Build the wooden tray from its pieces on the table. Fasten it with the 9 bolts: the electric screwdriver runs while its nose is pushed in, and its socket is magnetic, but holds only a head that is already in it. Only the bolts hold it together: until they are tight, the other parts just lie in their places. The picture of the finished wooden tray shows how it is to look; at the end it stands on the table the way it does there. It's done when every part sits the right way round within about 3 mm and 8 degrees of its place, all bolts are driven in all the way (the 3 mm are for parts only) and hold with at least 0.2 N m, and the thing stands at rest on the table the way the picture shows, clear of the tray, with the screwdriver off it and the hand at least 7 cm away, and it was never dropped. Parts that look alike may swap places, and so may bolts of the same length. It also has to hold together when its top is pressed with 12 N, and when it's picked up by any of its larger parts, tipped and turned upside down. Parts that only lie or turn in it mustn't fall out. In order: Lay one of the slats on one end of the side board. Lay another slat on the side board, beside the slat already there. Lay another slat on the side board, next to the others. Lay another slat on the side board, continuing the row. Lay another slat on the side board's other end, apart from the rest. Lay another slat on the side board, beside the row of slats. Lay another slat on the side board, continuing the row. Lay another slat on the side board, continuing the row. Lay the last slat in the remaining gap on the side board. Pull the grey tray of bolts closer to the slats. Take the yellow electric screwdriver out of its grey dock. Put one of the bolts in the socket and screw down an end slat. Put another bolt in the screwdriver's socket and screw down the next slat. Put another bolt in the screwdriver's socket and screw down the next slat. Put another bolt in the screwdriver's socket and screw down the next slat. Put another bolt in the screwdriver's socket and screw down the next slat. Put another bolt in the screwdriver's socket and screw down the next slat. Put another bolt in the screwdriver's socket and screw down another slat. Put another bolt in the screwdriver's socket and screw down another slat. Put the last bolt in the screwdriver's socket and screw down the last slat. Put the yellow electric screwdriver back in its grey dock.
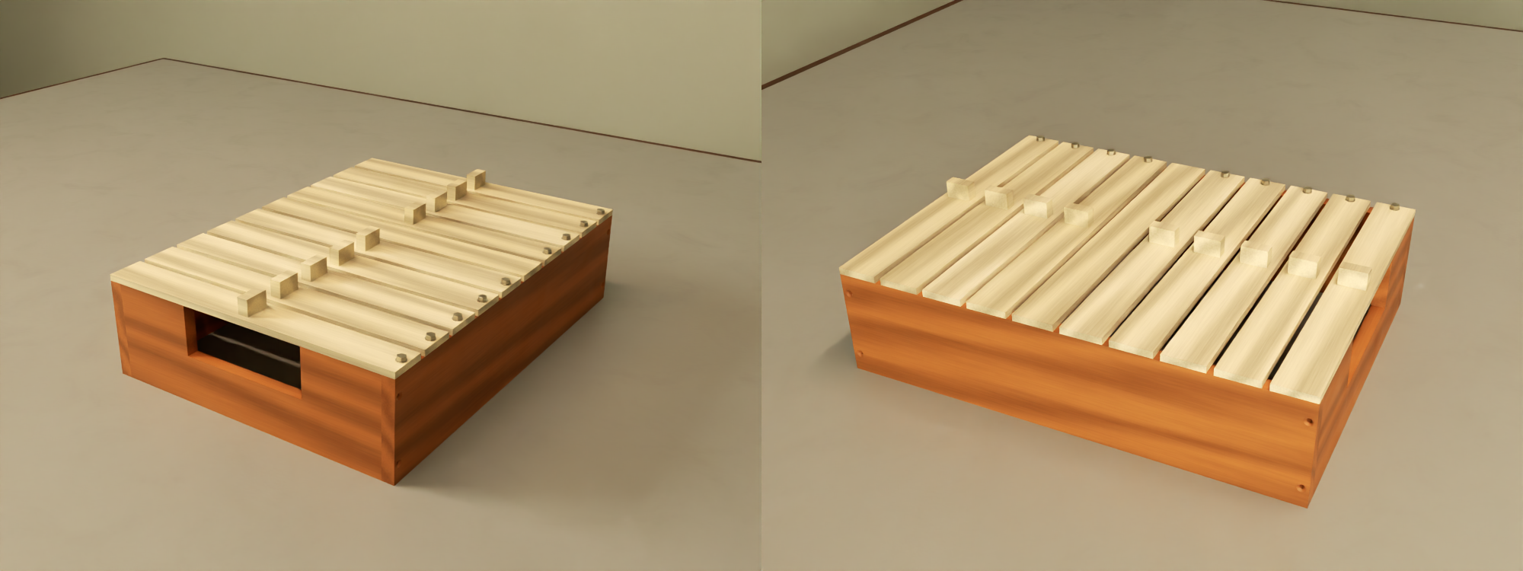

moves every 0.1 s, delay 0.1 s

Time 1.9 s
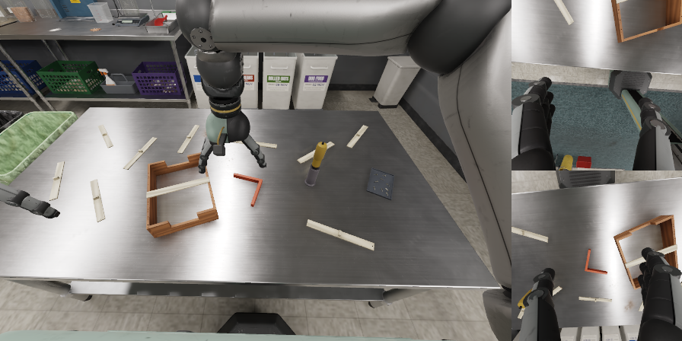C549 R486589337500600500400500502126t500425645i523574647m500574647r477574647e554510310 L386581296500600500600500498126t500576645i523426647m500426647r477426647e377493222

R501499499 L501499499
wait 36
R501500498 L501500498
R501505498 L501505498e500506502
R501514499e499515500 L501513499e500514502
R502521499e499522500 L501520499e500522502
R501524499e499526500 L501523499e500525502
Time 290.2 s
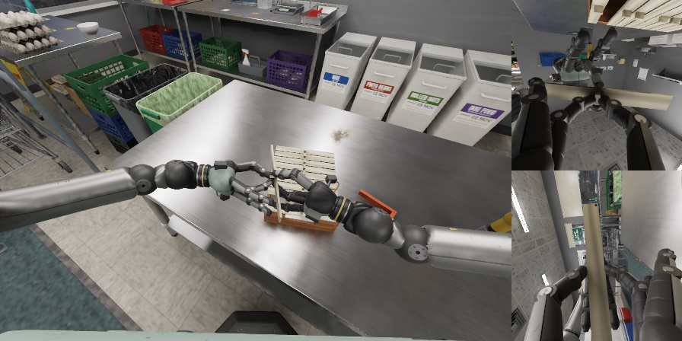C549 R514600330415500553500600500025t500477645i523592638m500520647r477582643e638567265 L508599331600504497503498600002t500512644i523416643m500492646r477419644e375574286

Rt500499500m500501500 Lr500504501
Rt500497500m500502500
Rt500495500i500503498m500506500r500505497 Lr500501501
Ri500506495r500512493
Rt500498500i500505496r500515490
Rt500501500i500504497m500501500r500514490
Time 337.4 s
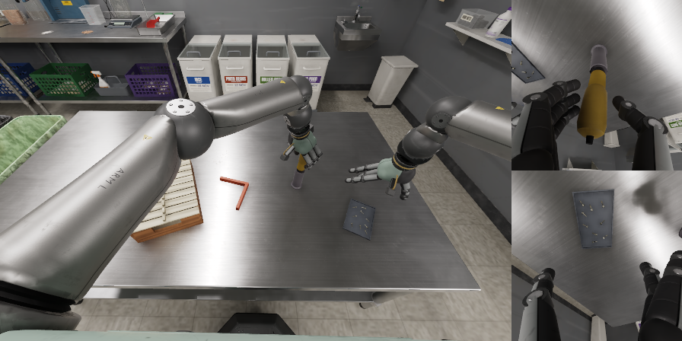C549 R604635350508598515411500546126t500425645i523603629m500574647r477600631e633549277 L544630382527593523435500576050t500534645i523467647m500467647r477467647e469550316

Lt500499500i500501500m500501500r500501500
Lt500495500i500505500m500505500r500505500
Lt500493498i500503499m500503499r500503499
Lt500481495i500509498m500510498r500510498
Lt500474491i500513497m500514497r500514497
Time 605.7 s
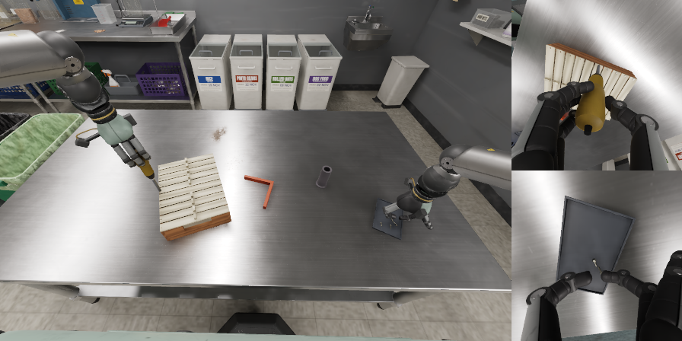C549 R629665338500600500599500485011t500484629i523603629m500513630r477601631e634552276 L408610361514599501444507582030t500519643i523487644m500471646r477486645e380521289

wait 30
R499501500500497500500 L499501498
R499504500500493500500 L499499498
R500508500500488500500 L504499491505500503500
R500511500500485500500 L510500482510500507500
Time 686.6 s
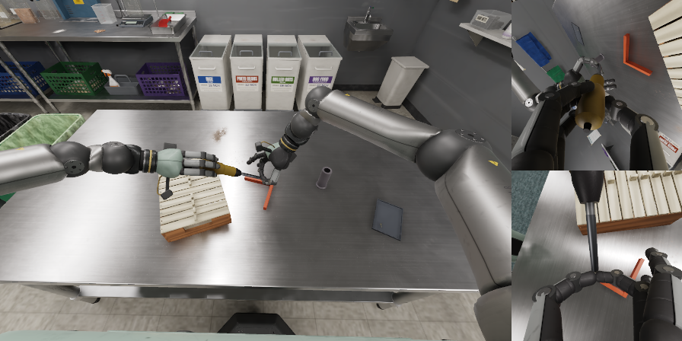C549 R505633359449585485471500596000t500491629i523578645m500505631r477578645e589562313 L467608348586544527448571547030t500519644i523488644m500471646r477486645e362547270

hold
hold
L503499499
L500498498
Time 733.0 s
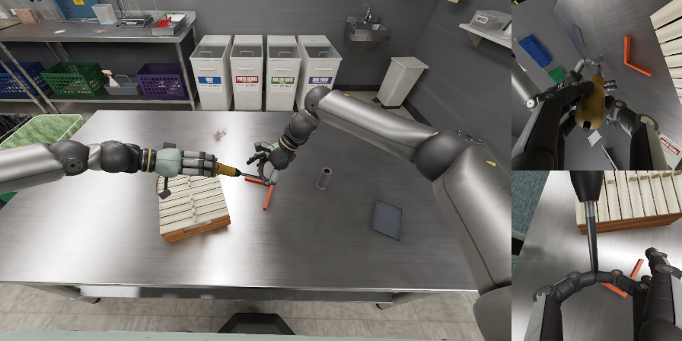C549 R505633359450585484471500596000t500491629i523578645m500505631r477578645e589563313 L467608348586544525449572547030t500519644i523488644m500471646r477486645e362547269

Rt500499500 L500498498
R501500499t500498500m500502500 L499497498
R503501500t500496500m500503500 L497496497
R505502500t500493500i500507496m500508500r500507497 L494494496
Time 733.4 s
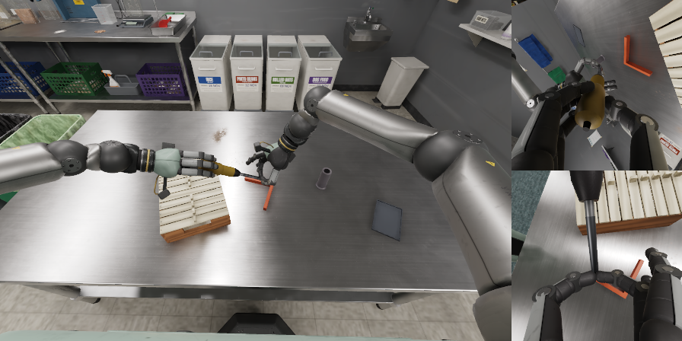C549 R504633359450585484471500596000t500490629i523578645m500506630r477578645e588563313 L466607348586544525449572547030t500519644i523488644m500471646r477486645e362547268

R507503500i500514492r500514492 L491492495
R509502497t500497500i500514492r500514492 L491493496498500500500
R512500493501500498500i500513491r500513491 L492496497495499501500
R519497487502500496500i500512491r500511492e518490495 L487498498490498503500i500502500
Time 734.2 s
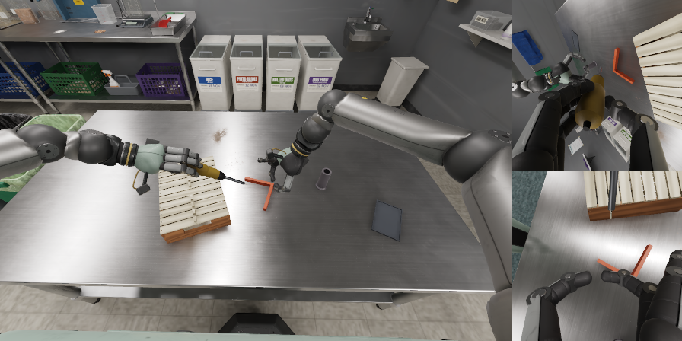C549 R519634351457589488471499596012t500484629i523602630m500514631r477602630e604558307 L452606346580557518440577523030t500519644i523488644m500471646r477486645e360545264

R539494473502500492500i500502498 L465499496475491510500
R539493473502500492500e526480481 L464498497475490512500
R539495472502500492500 L465500496476488513500e510485518
R540495472502500492500 L464499495476487514500
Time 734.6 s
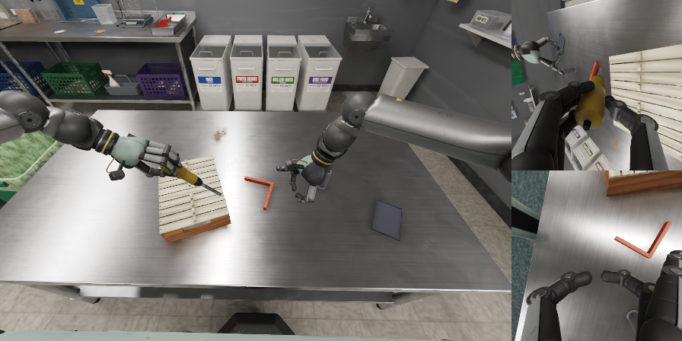C549 R536629339468594491471499596012t500484629i523601631m500514631r477603629e617547298 L436604344568573504428568487030t500519644i523488644m500471646r477486645e363536268

R540495472502499492500e522483478 L464498494477487515500
R540498472502499492500e520483477 L465501494479487515500
R540495473502500492500e519482476 L466499495481486515500
R539495472502500492500e517480475 L467498495482486516500
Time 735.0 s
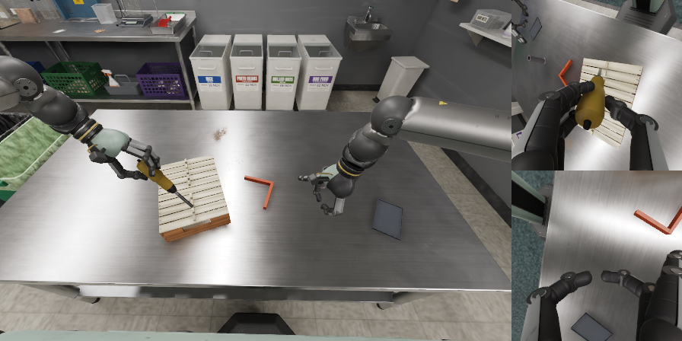C549 R553628328479598495471499596012t500484629i523601631m500514631r477603629e627541287 L420605342553585491423543453030t500519644i523488644m500471646r477486645e367530275

R540496471502500492500 L468499496483487516500e520481524
R539495472502500492500e516487473 L474502497487489514500
R538495473501500492500 L481504497491491511500e516488517
R534497474501500493500 L488507497494495507500
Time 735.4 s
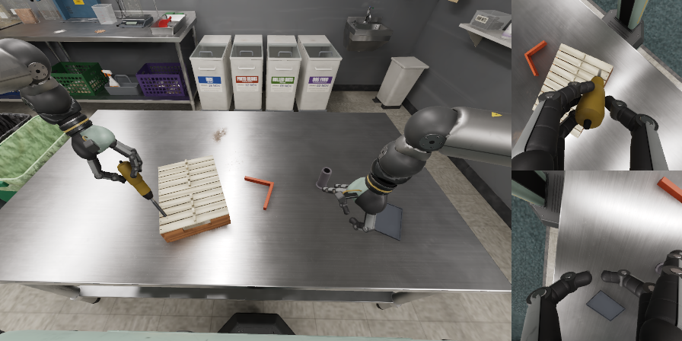C549 R570627316491600498471499596012t500484629i523601631m500514631r477603629e635537274 L407607341537591480428515433030t500519644i523488644m500471646r477486645e374525282

R530497476502500493500e512503476 L494504499497498503500
R523497483502500495500 L499503499
R515498489500500497500 L500501499500500501500
R508499494 L500499499
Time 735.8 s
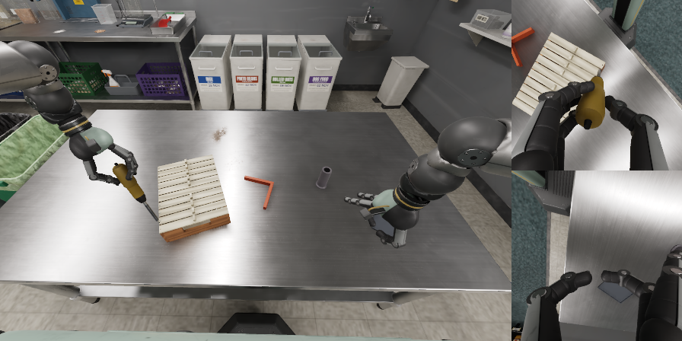C549 R582626308499600500471499596012t500484629i523601631m500514631r477603629e639538265 L405609341534591477429509430030t500519644i523488644m500471646r477486645e375524284

R502500498500500499500
hold
hold
hold
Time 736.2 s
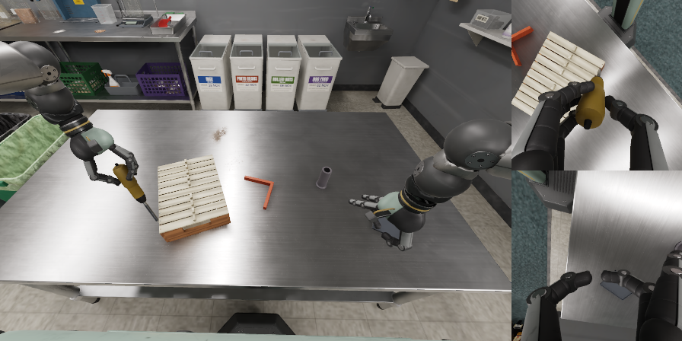C549 R583626307500600500471500596012t500484629i523601631m500514631r477603629e640538264 L405609341533592478429508430030t500519644i523488644m500471646r477486645e375524284

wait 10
Lr500506498
hold
hold
hold
hold
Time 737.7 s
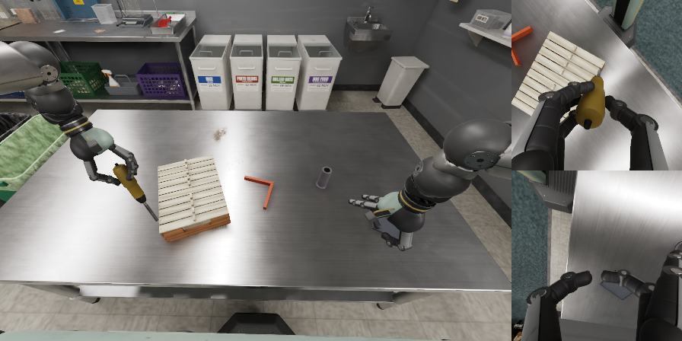C549 R583626307500600500471500596012t500484629i523601631m500514631r477603629e640538264 L405609341533592478429509430030t500519644i523488644m500471646r477486645e375524284

hold
L501497496
L502495492
L502495491
L502497492
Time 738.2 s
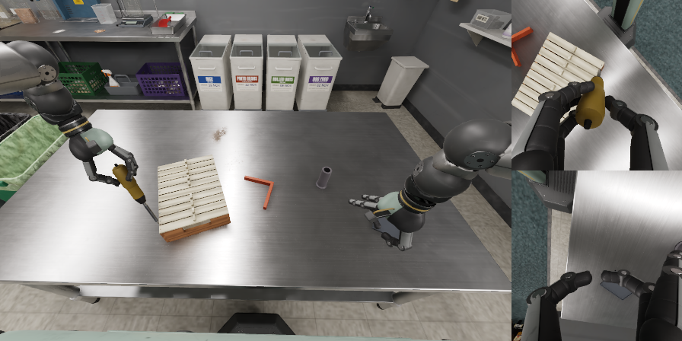C549 R583626307500600500471500596012t500484629i523601631m500514631r477603629e640538264 L405608339533592478429509430030t500519644i523488644m500471646r477486645e374524282

L502500495
L502502497
L502503497
L502502497
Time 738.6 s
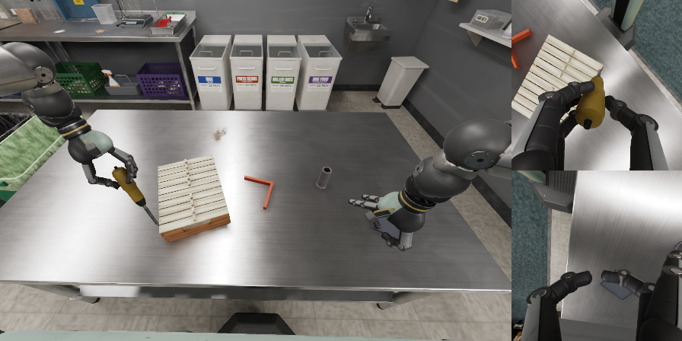C549 R583626307500600500471500596012t500484629i523601631m500514631r477603629e640538264 L406609337533592478429508430030t500519644i523488644m500471646r477486645e373525281

L501501498
L501500498
L501500498
L502500498
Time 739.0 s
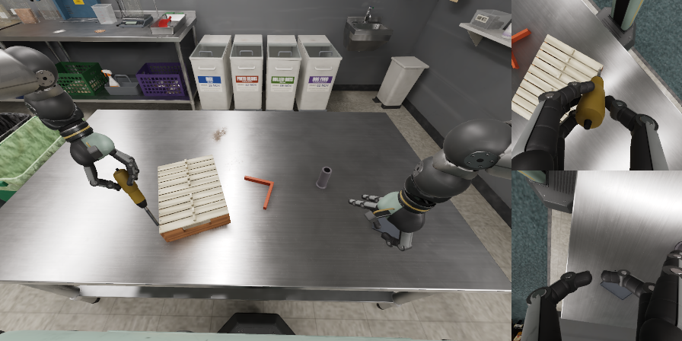C549 R583626307500600500471500596012t500484629i523601631m500514631r477603629e640538264 L406610337533592478429509430030t500519644i523488644m500471646r477486645e372526281

L501500498
L501501498
hold
hold
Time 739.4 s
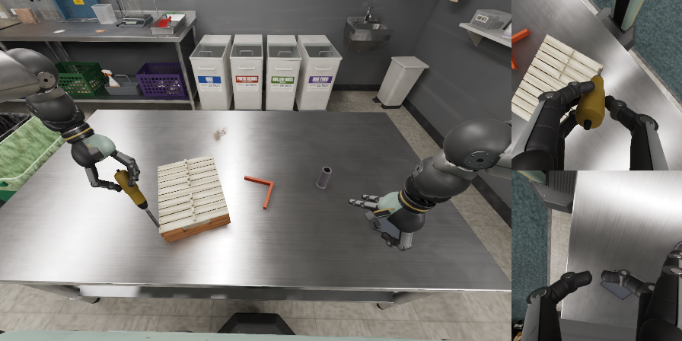C549 R583626307500600500471500596012t500484629i523601631m500514631r477603629e640538264 L407611337533592478429509430030t500519644i523488644m500471646r477486645e372526281

hold
hold
hold
Li500504499
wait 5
L503498497501500501500
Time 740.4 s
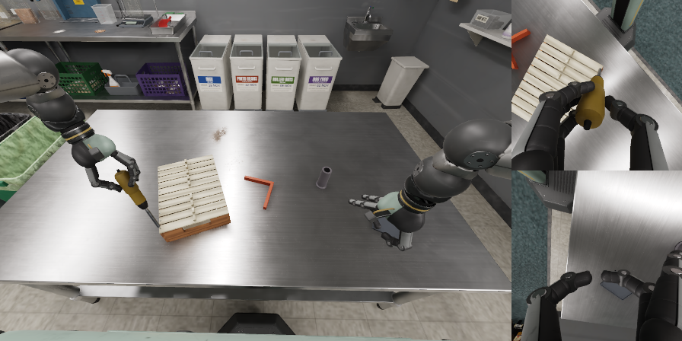C549 R583626307500600500471500596012t500484629i523601631m500514631r477603629e639538265 L407611337533592478429508430030t500519644i523488644m500471646r477486645e372526281

L506496494503500503500
L510494488506500506500
L515492482510500509500
L519492477512500511500
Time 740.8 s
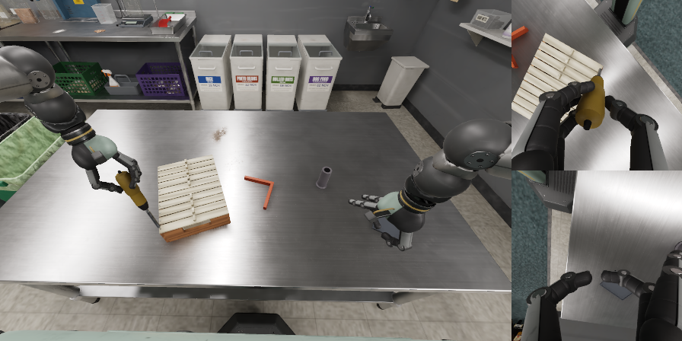C549 R583626307500600500471500596012t500484629i523601631m500514631r477603629e640538264 L411609333525596486428508431030t500519644i523488644m500471646r477486645e368526274

L521493476513500511500e489500478
L521495476513500511500
L521497477513500511500i500504498
L516497483510500508500
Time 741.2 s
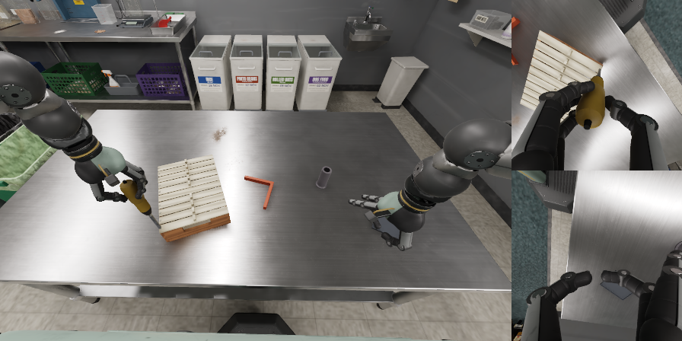C549 R583626307500600500471500596012t500484629i523601631m500514631r477603629e639538265 L419607324508600505427509432030t500519644i523488645m500471646r477486645e364526267

L508497491
R500499499
hold
hold
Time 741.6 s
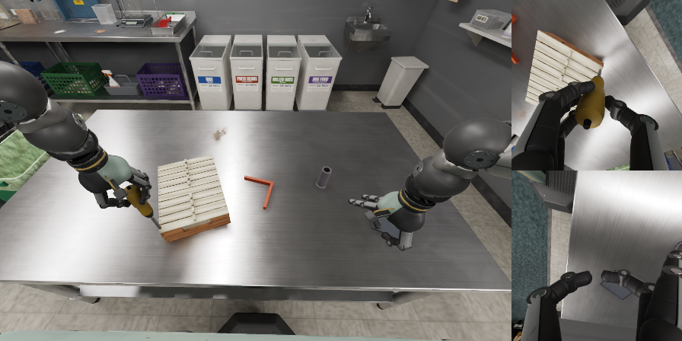C549 R583626308500600500471500596012t500484629i523601631m500514631r477603629e639538265 L421607322505600509427510432030t500519644i523488644m500471646r477486645e364526266

hold
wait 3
L500499499501500500500
hold
hold
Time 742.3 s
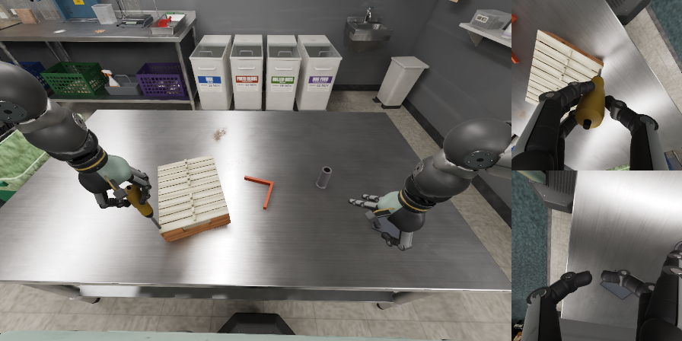C549 R583625307500600500471500596012t500484629i523601631m500514631r477603629e639538265 L421607322505599509427510433030t500519644i523488644m500471646r477486645e364526266

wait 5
L501501499
L501503499
L500504498
L500505498t500474487
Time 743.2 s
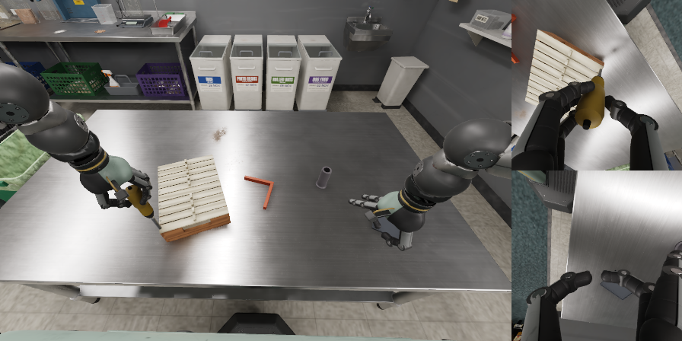C549 R583626308500600500471500596012t500484629i523601631m500514631r477603629e639538265 L421608322505599509427510433030t500519644i523488644m500471646r477486645e364526267

L499505498
hold
hold
L500503498
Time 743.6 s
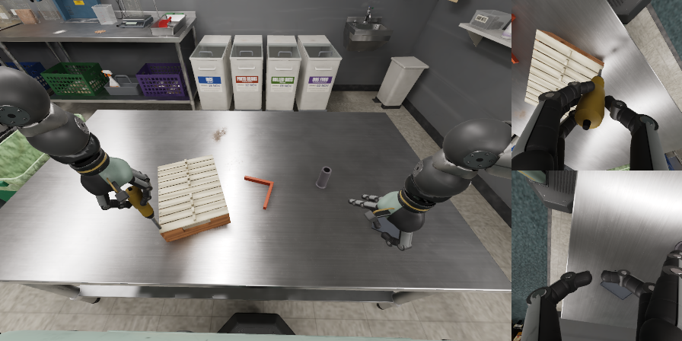C549 R583626308500600500471500596012t500484629i523601631m500514631r477603629e639538265 L421609322505599509427510433030t500518643i523488644m500471646r477486645e364527267

hold
hold
hold
hold
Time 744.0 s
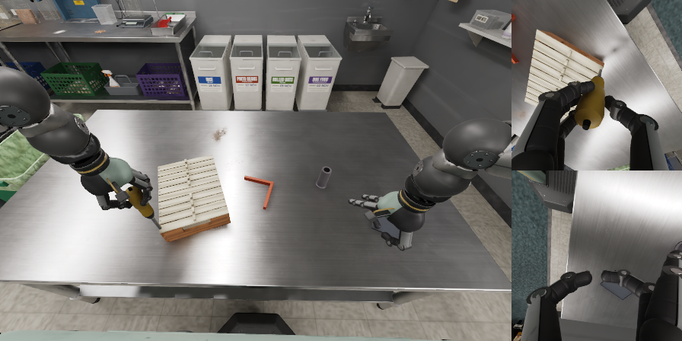C549 R583626308500600500471500596012t500484629i523601631m500514631r477603629e639538265 L421609322505599510427510433030t500518643i523488644m500471646r477486645e364527267

hold
hold
L500503498
hold
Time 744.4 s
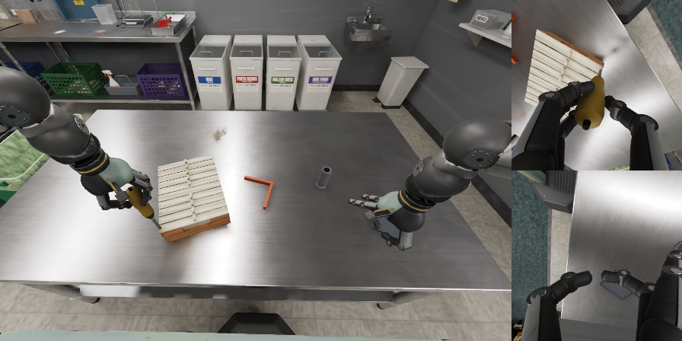C549 R583626308500600500471500596012t500484629i523601631m500514631r477603629e639538265 L421609322505599509427510433030t500518643i523488644m500471646r477486645e364527267

L500503498
hold
hold
hold
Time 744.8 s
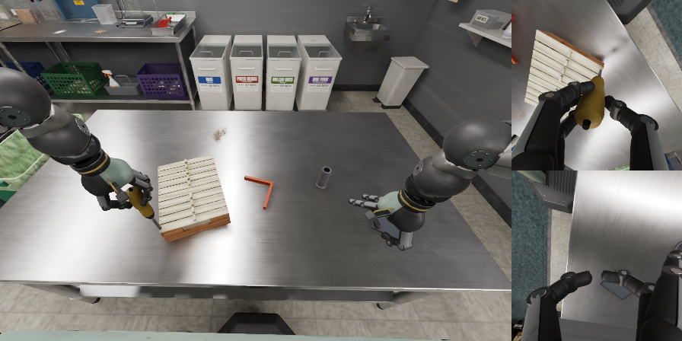C549 R583626308500600500471500596012t500484629i523601631m500514631r477603629e639538265 L421609322505599510427510433030t500518643i523488644m500471646r477486645e364527267

hold
hold
L499503499
hold
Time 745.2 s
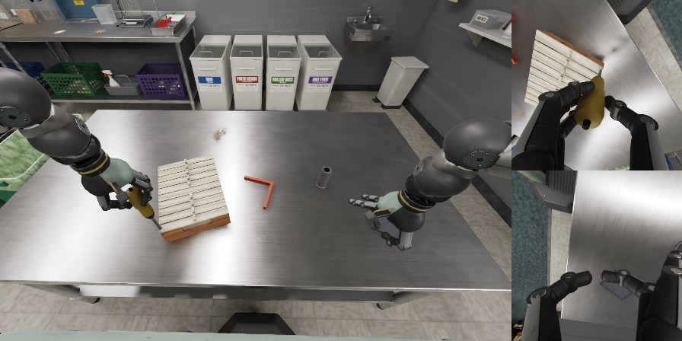C549 R583626308500600500471500596012t500484629i523601631m500514631r477603629e639538265 L421609322505599510427510433030t500518643i523488644m500471646r477486645e364527267

L500503498
L500503498
hold
L499503498
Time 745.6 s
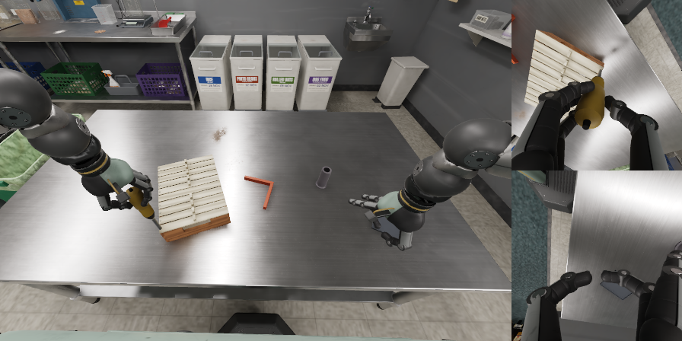C549 R583626308500600500471500596012t500484629i523601631m500514631r477603629e639538265 L421609322505599509427510433030t500518643i523488644m500471646r477486645e364527267

hold
hold
hold
hold
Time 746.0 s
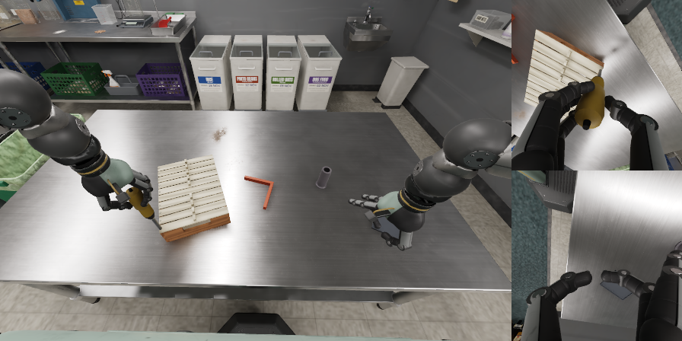C549 R583626308500600500471500596012t500484629i523601631m500514631r477603629e639538265 L421610322505599510427510433030t500518643i523488644m500471646r477486645e364527267

Lt500474488
L499503498
hold
hold
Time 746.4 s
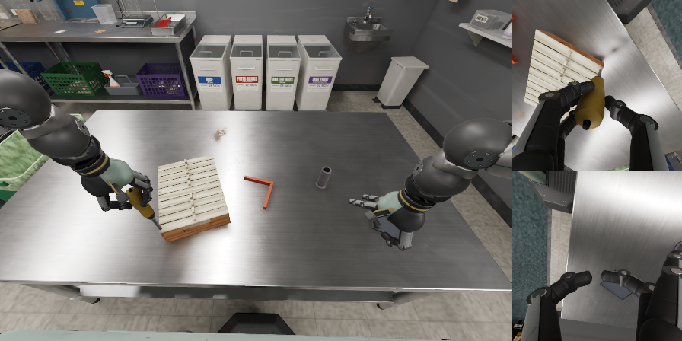C549 R583626308500600500471500596012t500484629i523601631m500514631r477603629e639538265 L421610321505599510427510433030t500518643i523488644m500471646r477486645e364527267

hold
hold
L500503499
hold
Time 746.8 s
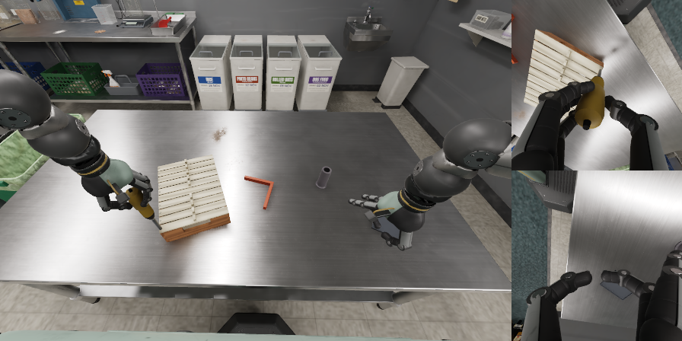C549 R583626308500600500471500596012t500484629i523601631m500514631r477603629e639538265 L421610322505599510427510432030t500518643i523487644m500471646r477487645e364527267

Li500505498r500505498
Lr500506498
hold
hold
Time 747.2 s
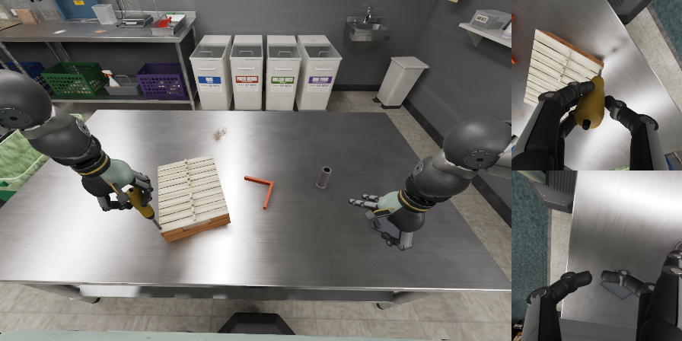C549 R583626308500600500471500596012t500484629i523601631m500514631r477603629e639538265 L421610322505599509427510433030t500518643i523488644m500471646r477486645e364527267

hold
hold
hold
hold
hold
hold
hold
Lm500534486
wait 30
Lt500475488
hold
L499501498
L500499499
L495498495502500497500
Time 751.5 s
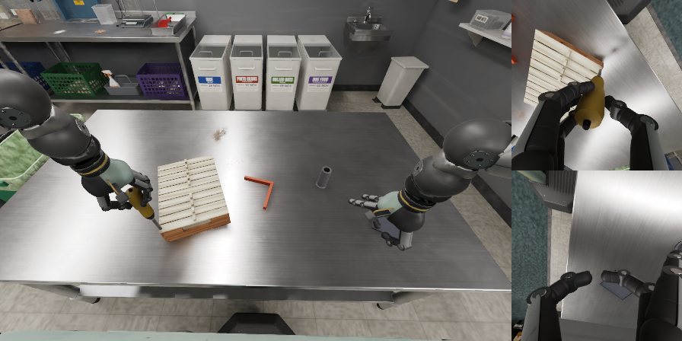C549 R583626308500600500471500596012t500484629i523601631m500514631r477603629e639538265 L421609322505599509427510433030t500519643i523488644m500471646r477486645e364527267

L487499487506500492500
L481502481510500488500
L478505479512500487500
L480507479512500486500e492568431
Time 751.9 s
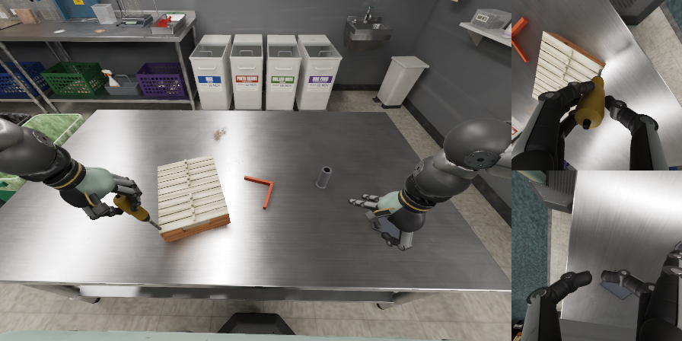C549 R583625307500600500471500596012t500484629i523601631m500514631r477603629e640538265 L414610316520596522430529435030t500519643i523488644m500471646r477486645e355549244

L480508480511500486500e503556429
L480506482510500489500
L485499486508500492500e511526454
L493493494505500495500t500474488
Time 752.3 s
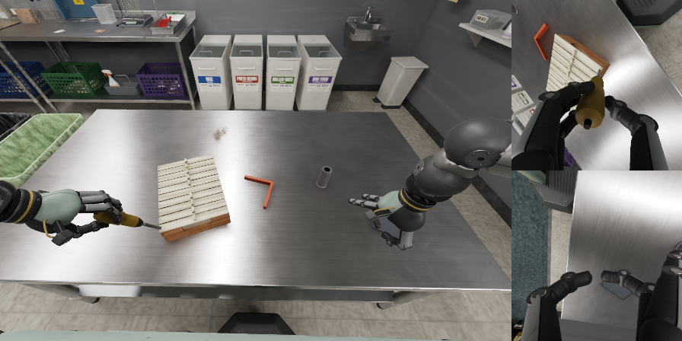C548 R583625308500600500471500596012t500484629i523601631m500514631r477603629e640538265 L407612309535587536436550441030t500519644i523488644m500471646r477486645e358568217

L501494501e500494497
L509495509500501501500
L517493517499503503500e490471529
L523490525498504504500
